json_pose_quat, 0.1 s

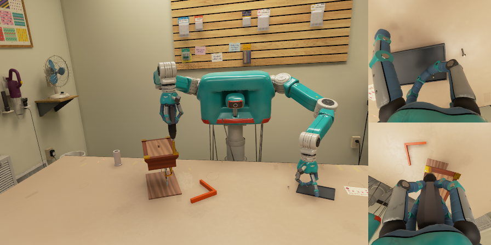R 606 -271 355, 0 1 -100, -18 -98 -1, 25, tips 0 -20 122, 19 0 122, 0 19 123, -17 0 122. L 535 305 24, 0 0 -100, 22 -97 0, 0, tips 0 5 111, 87 0 115, 0 -6 111, -88 0 115. Base. Camera 1654 -11 643, -95 -19 -27, -17 98 -7
{"right": {"position": [0.606, -0.271, 0.355], "rotation": [0.003, -0.996, 0.088, 0.000], "gripper": 0.025, "thumb": [0.000, -0.020, 0.122], "index": [0.019, 0.000, 0.122], "middle": [0.000, 0.019, 0.123], "ring": [-0.017, 0.000, 0.122]}, "left": {"position": [0.535, 0.305, 0.024], "rotation": [0.001, 0.994, 0.113, -0.001], "gripper": 0.000, "thumb": [0.000, 0.005, 0.111], "index": [0.087, 0.000, 0.115], "middle": [0.000, -0.006, 0.111], "ring": [-0.088, 0.000, 0.115]}, "base": [0.000, 0.000, 0.000]}

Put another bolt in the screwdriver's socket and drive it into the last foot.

{"right": {"position": [0.605, -0.271, 0.365], "rotation": [0.004, -0.996, 0.088, 0.001], "gripper": 0.010, "thumb": [0.000, 0.005, 0.107], "index": [-0.013, 0.001, 0.099], "middle": [0.003, -0.016, 0.097], "ring": [0.013, 0.001, 0.102]}, "left": {"position": [0.534, 0.299, 0.040], "rotation": [0.018, 0.991, 0.134, -0.007], "thumb": [0.000, 0.003, 0.110], "middle": [0.000, -0.003, 0.109], "ring": [-0.087, 0.000, 0.115]}}
